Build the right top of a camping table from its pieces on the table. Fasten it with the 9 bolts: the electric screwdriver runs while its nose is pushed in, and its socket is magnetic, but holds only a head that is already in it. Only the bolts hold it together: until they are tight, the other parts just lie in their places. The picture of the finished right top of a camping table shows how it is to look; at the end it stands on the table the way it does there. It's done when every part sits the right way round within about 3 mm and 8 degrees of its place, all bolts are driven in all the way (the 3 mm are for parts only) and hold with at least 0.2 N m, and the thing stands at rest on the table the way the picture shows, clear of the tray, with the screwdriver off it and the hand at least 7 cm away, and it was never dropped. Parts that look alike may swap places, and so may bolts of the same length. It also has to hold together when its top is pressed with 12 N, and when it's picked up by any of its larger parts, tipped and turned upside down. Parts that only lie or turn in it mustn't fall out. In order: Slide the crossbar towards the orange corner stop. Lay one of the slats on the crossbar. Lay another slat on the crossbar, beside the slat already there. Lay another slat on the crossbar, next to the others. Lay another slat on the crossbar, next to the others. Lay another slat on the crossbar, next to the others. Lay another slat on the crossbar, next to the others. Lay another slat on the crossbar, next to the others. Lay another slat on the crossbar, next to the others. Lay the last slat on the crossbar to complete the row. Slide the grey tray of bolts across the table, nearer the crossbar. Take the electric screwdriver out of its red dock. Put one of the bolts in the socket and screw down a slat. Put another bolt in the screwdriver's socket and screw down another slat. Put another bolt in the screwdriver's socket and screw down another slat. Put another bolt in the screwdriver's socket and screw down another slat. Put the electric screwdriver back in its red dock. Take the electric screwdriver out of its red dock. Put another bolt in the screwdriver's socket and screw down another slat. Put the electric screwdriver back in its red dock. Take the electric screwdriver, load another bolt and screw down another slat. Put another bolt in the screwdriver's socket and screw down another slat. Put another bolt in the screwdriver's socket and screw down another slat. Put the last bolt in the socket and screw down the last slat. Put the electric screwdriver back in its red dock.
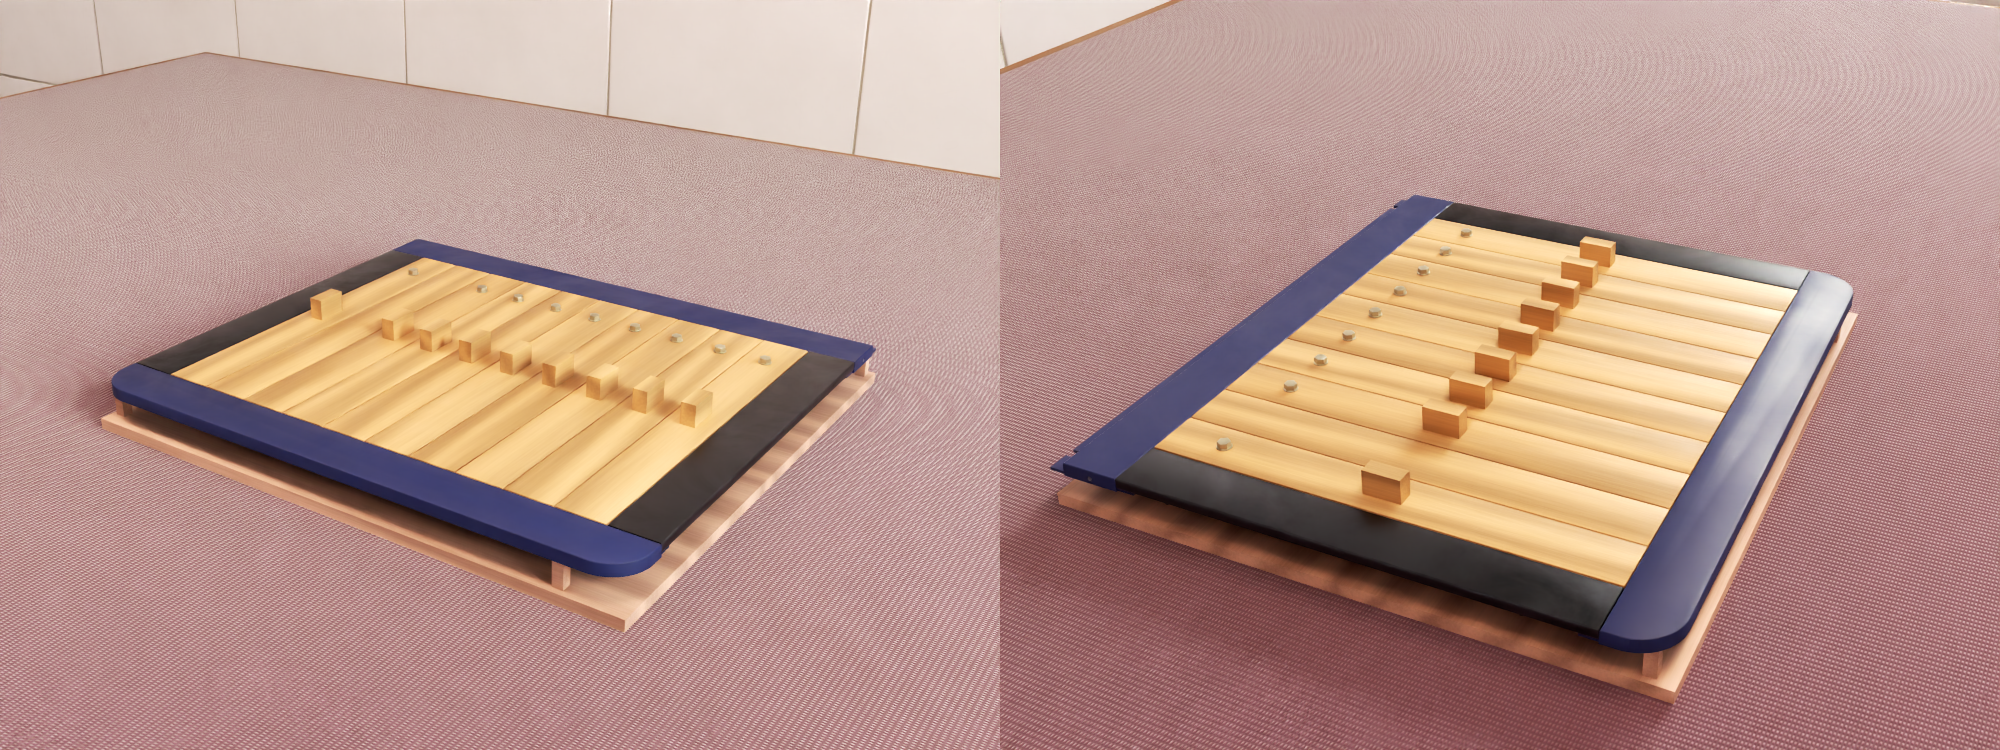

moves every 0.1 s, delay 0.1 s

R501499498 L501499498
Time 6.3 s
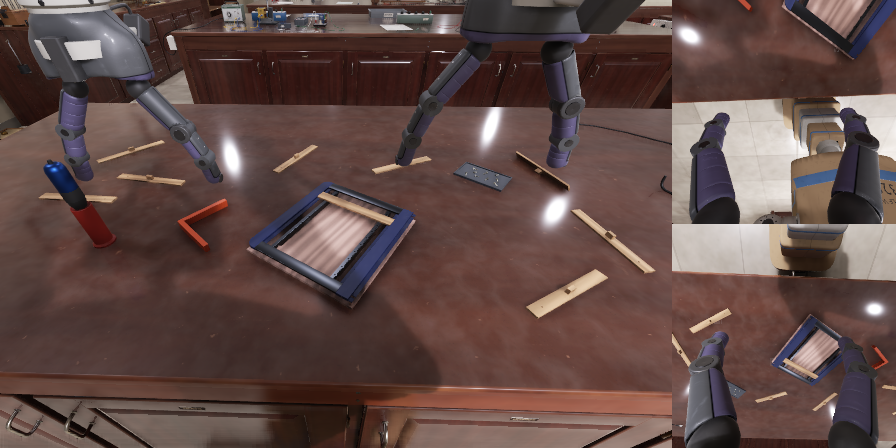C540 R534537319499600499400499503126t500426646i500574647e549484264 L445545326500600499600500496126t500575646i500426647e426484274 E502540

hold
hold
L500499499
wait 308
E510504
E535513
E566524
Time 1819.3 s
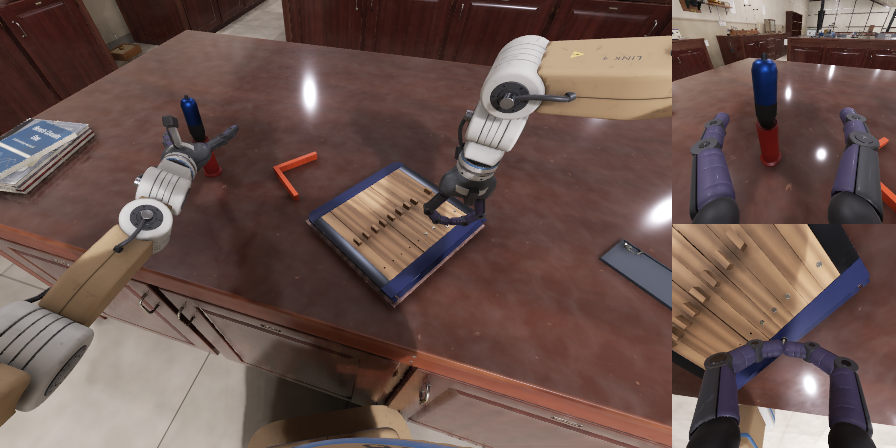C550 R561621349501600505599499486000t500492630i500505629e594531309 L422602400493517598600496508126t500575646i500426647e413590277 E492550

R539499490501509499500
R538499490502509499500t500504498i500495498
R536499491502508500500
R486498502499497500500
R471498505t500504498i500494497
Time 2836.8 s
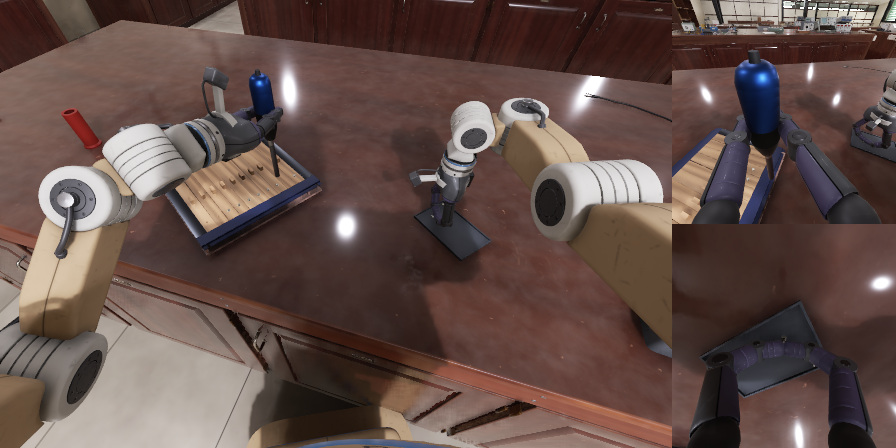C550 R557634365499600501499499600000t500494629i500506630e572566311 L473573369550524583586494450014t500491650i500461657e417594274 E492550

Lt506451458i494565482
Lt506451458i494565482
Lt506451458i494565482
Lt506451458i494565482
Lt506451458i494565482
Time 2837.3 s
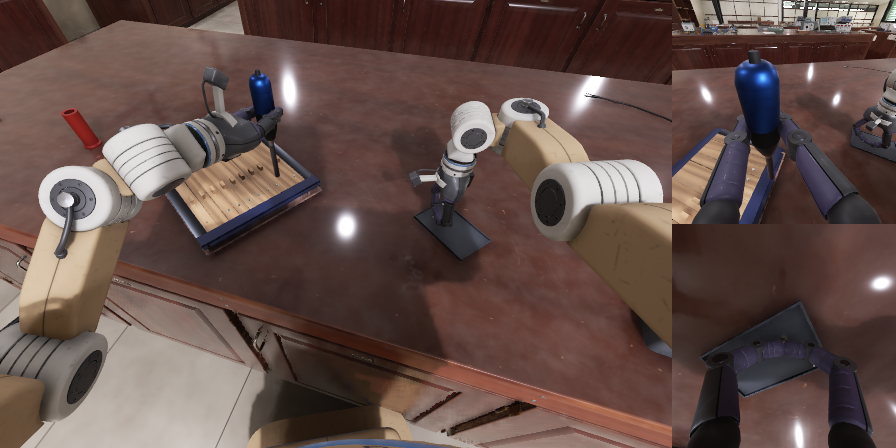C550 R557634365499600501499499600000t500494629i500505630e572566311 L473573369550524583586494450013t500491650i500461657e417594274 E492550

Lt506451458i494565482
Lt506451458i494565482
Lt506451458i494565482
Lt506451458i494565482
Lt506451458i494565482
Lt506451458i494565482
Lt506451458i494565482
Lt506451458i494565482
Lt506451458i494565482
Lt506451458i494565482
Ri500495496 Lt506451458i494564482
Lt506451458i494564482
Lt506451458i494564482
Lt506451458i494564482
Lt506451458i494564482
Lt506451458i494564482
Lt506451458i494564482
Lt506451458i494564483
Lt506451458i494564483
Lt506451458i494564483
Lt506451458i494565483
Lt506451458i494565482
Lt506451458i494565482
Lt506451458i494565482
Lt506451458i494565482
Lt506451458i494565482
Lt506451458i494564482
Rt500502500i500494496 Lt506451458i494564482
Lt506451458i494564482
Lt506451458i494564482
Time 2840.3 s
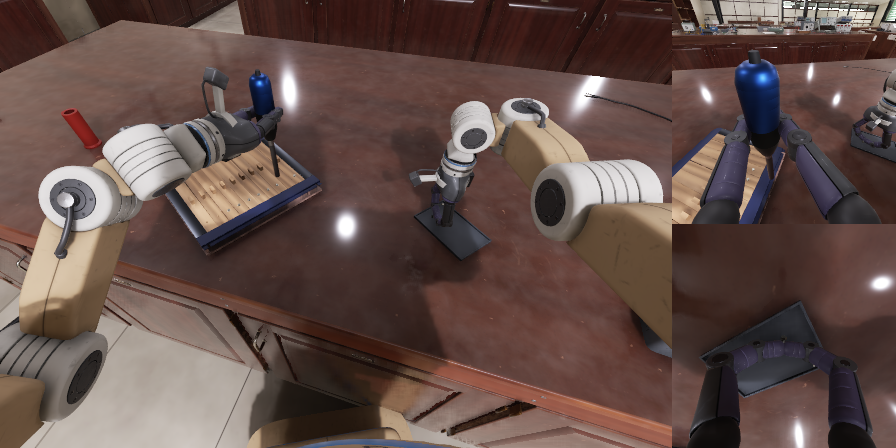C550 R557634365499600501499499600000t500494629i500505630e572566311 L473573369550524583586494450013t500491650i500462657e417594274 E492550

Lt506451458i494564482
Lt506451458i494564482
Lt506451458i494564482
Lt506451458i494564483
Lt506451458i494564483
Lt506451458i494564483
Lt506451458i494565483
Lt506451458i494565482
Lt506451458i494565482
Lt506451458i494565482
Lt506451458i494565482
Lt506451458i494565482
Lt506451458i494564482
Lt506451458i494564482
Lt506451458i494564482
Lt506451458i494564482
Lt506451458i494564482
Lt506451458i494564482
Lt506451458i494564482
Lt506451458i494564483
Rt500501500 Lt506451458i494564483
Lt506451458i494564483
Lt506451458i494565483
Lt506451458i494565482
Lt506451458i494565482
Lt506451458i494565482
Lt506451458i494565482
Lt506451458i494565482
Lt506451458i494564482
Lt506451458i494564482
Lt506451458i494564482
Lt506451458i494564482
Lt506451458i494564482
Lt506451458i494564482
Lt506451458i494564482
Lt506451458i494564483
Lt506451458i494564483
Lt506451458i494564483
Lt506451458i494565483
R500497498 Lt506451458i494565482
R500495498500501500500 Lt506451458i494565482
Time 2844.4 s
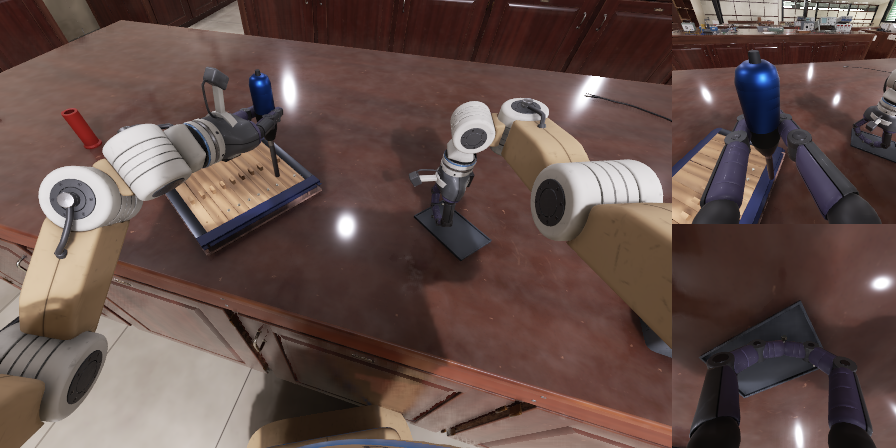C550 R557634365499600501499499600000t500494629i500505630e572566311 L473573369550524583586494450014t500491650i500461657e417594274 E492550

R499493498500502500500 L499498498t506451458i494565482
R497491498501503501500 L499498497500499500500t506451458i494565482
R494490500502504502500 L498499497500499499500t506451458i494565482
R491489502502504503500 L499499497500499499500t506451458i494564482
R488490503503505504500 L498498498500498499500t506451458i494564482
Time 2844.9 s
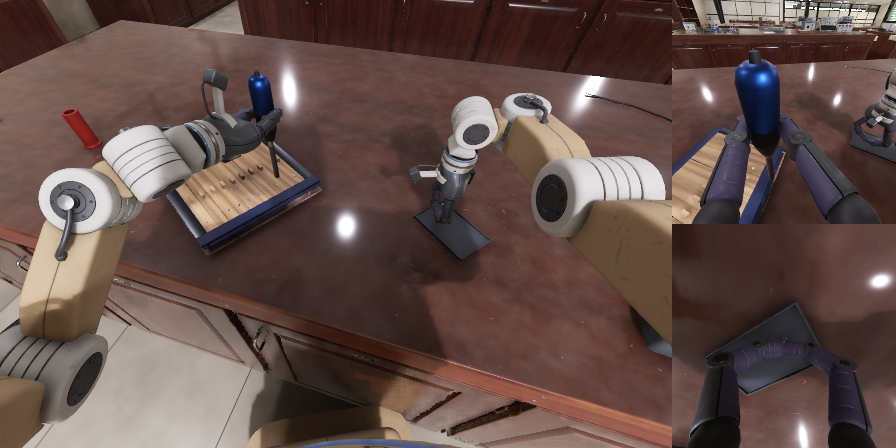C550 R556631366497600503504498600000t500494629i500505630e572564311 L473573368549523584587493451013t500491650i500462657e417595273 E492550

R485490504504506505500 L498498497499498498500t506451458i494564482
R482491505504506507500 L497499496499498498500t506451458i494564482
R479492507505506509500 L497499496499497498500t506451458i494564482
R477494507506505509500 L497499496499496498500t506451458i494564482
R477495506506504508500 L498499495500497498500t506451458i494564482
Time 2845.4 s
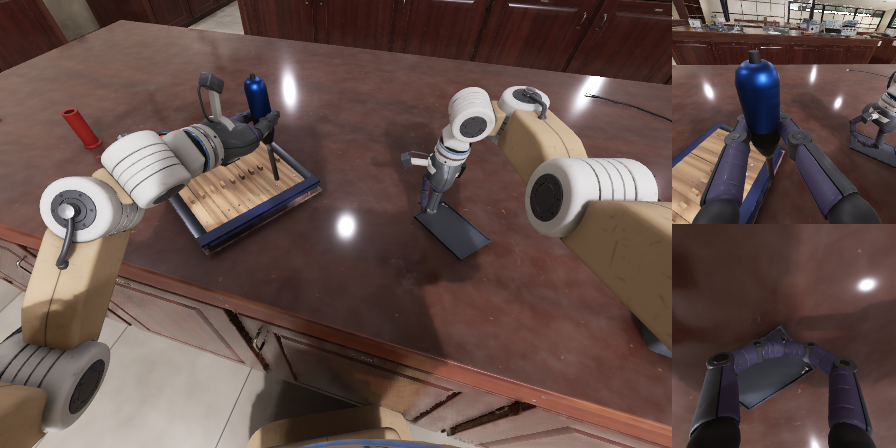C550 R548627370487599509513492599000t500494629i500505630e570566311 L472574368547523585588490454013t500491650i500462657e418596271 E492550

R477496506505504509500 L497500495500497498500t506451458i494564483
R477495506505504509500 L496501495499496497500t506451458i494564483
R475495504505503510500 L495499495499495496500t506451458i494564483
R474495503505502510500 L495500494499495496500t506451458i494564483
R474496503505502510500 L495500494499495496500t506451458i494565482
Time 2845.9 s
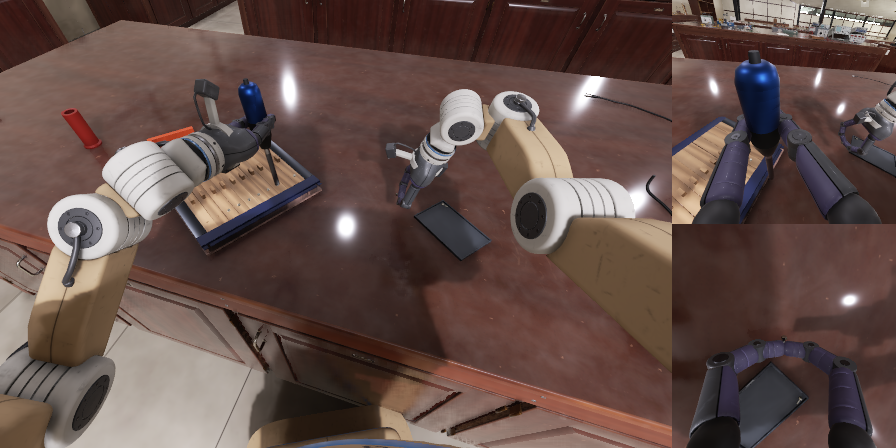C550 R535626374473594520522486597000t500494629i500505630e567572309 L470574366542522588591485461014t500491650i500461657e419599268 E492550

R474496502504502510500 L495500494498494496500t506451458i494565482
R473496500504501511500 L495501493498493495500t506451458i494565482
R474496499504500510500 L494501493499493495500t506451458i494564482
R473495497504500511500 L494501493499494495500t506451458i494564482
R472495496503500511500 L495501493498494496500t506451458i494564482
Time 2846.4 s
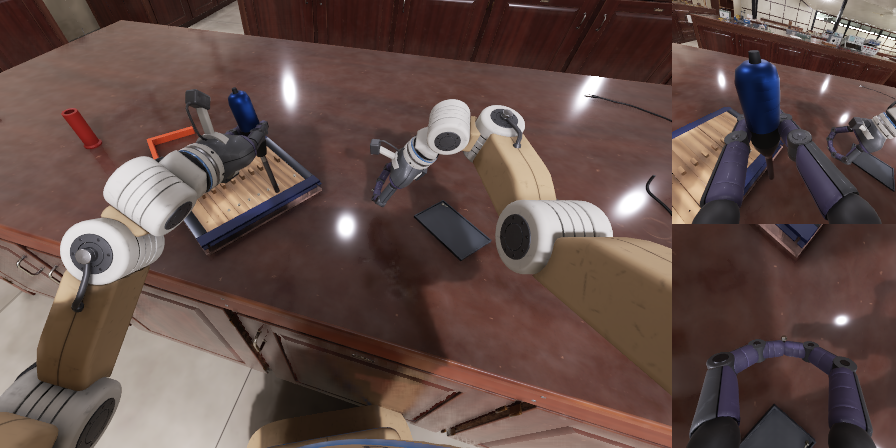C550 R521624376457586527527484595000t500494629i500505630e564578306 L468576363534522591593476471013t500491650i500462657e421603263 E492550

R472496495502499511500 L495500493498494496500t506451458i494564482
R472496493502498511500 L495500493499494496500t506451458i494564482
R473496492502498511500 L495500494499494496500t506451458i494564483
R472496490502498511500 L495500494499494496500t506451458i494563483
R472496488501498512500 L496500494499495496500t506451458i494564483
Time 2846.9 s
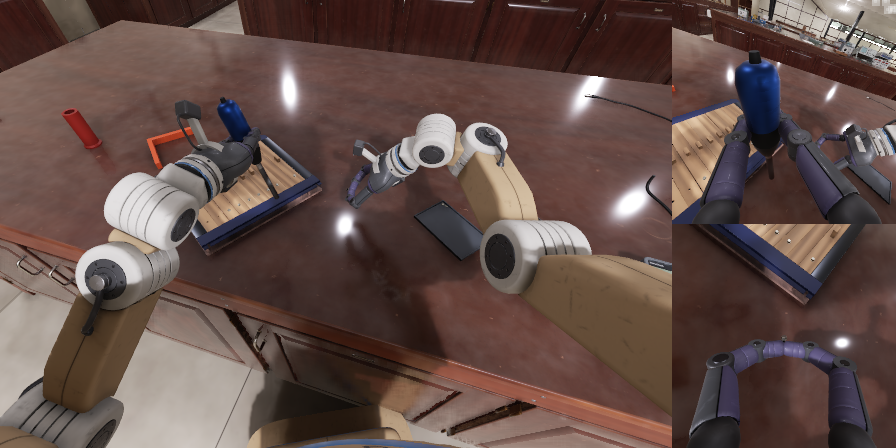C550 R506623374441576529528486595000t500494629i500505630e559583302 L465577360526522594593468482013t500491650i500462657e422605260 E492550

R473496486501497512500 L496500495499495496500t506451458i494564483
R474497485501497511500 L497500495499496497500t506451458i494564483
R476497485500497510500 L497500495499496497500t506451458i494564483
R477497485499496510500 L497500495499496497500t506451458i494564482
R477496483499495511500 L497499495499496497500t506451458i494564482
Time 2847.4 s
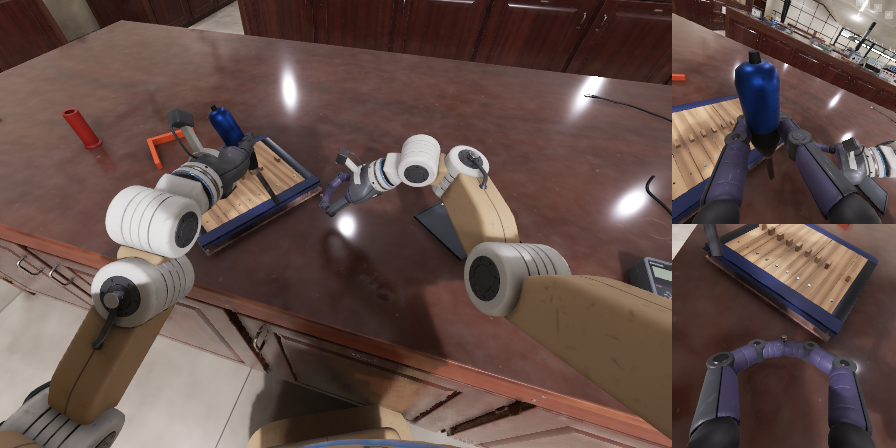C550 R492622368426562527526490596000t500494629i500505630e555588298 L463578358520522595591461490013t500491650i500461657e422606259 E492550

R478497481499495511500 L498499496499496498500t506451458i494564482
R479497480499496510500 L498499496499497498500t506451458i494563483e499498504
R480497481499496509500 L499500496499497499500t506451458i494563483
R483497483499496508500 L498499497499498499500t506451458i494563483
R486497485499496507500 L499498498499498499500t506451458i494563483
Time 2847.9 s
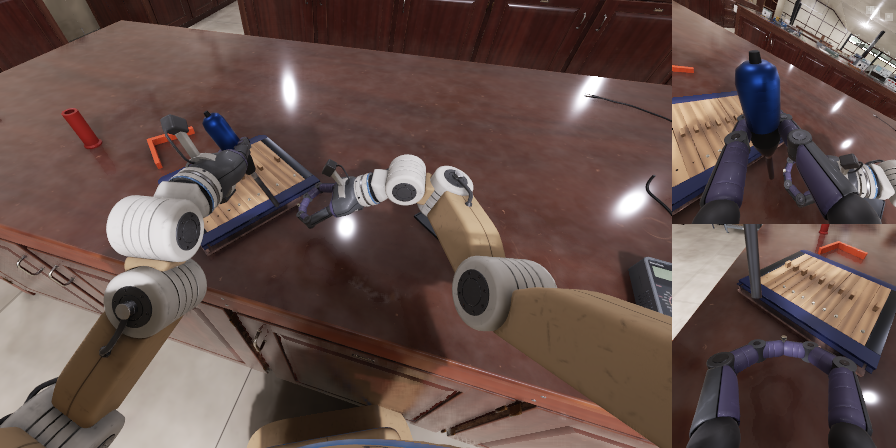C550 R480621359415548519520496598000t500494629i500505630e551591294 L461579356516523596590457496012t500491650i500462657e422605259 E492550

R489497487499497506500 L499498498t506451458i494563483
R493498490499497504500 L500498498500499500500t506451458i494563483
R495499493500498503500 Lt506451458i494563483
R498498496500499502500 L501498498500499500500t506451458i494563483
R499498497 Lt506451458i494563483
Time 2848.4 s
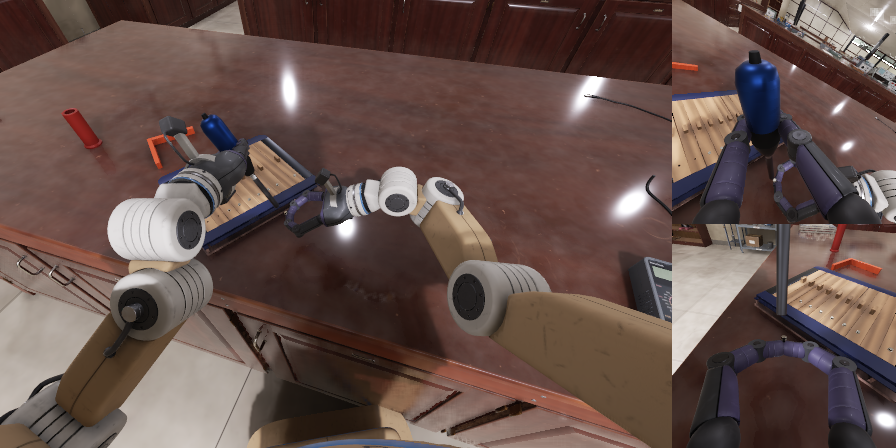C550 R474620354409540514515499599000t500494629i500505630e549592293 L461579356514524596589455498013t500491650i500462657e423605260 E492550

L501498498500500500500t506451458i494563483
Lt506451458i494563483
Lt506451458i494563483
Lt506451458i494563483
Lt506451458i494563484
Lt506451458i494563484
Lt506451458i494563484
Lt506451458i494564483
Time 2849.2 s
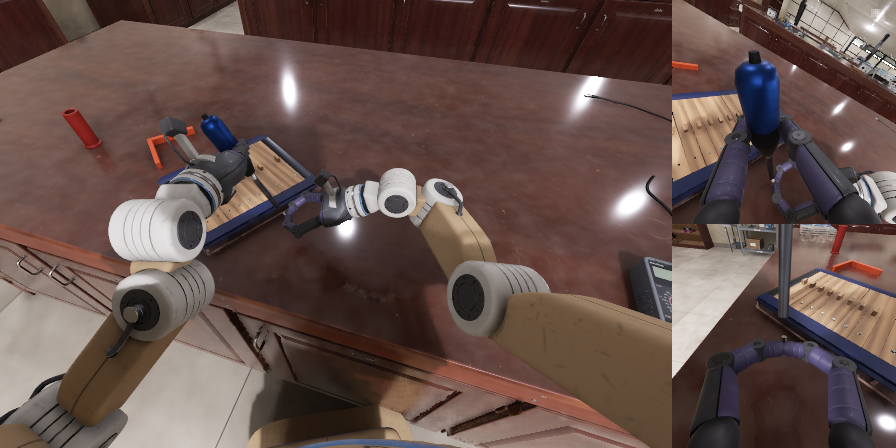C550 R474620354409540513514499599000t500494629i500505630e549591293 L461579356514524596589455499014t500491650i500460657e423605260 E492550

Lt506451458i494565483
Lt506451458i494565483 B503507500
Lt506451458i494564483 B510520500
R498499499 Lt506451458i494565483 B517534500
Lt506451458i494565482 B521544500
Lt506451458i494565482 B522547500
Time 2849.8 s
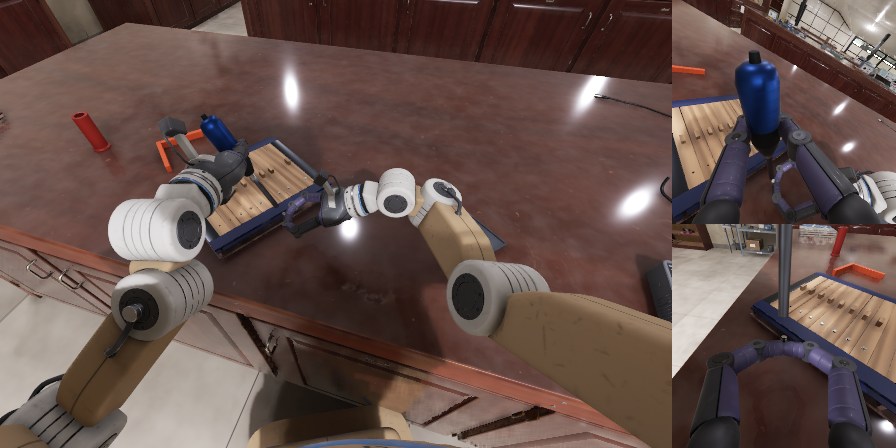C550 R473620354409540513514500599000t500494629i500505630e549591293 L460579356514524596589455499013t500491650i500461657e422605260 E492550

Lt506451458i494565482 B521544500
Lt506451458i494565482 B517535500
Lt506451458i494564482 B510522500
Lt506451458i494564482
Lt506451458i494565482
